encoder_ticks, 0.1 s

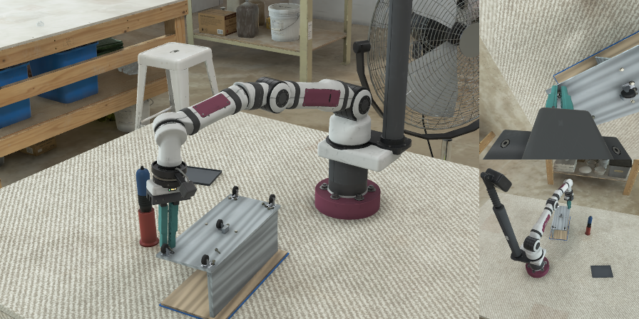R joints 8 67 29 -31 95 80, 583 -88 141, 8 -5 -100, -90 43 -9, 6. Camera 1475 824 887, -71 -57 -41, -61 79 -3
2136,2806,2380,1700,3129,2954,6

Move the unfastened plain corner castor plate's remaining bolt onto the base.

2139,2804,2380,1699,3131,2951,7
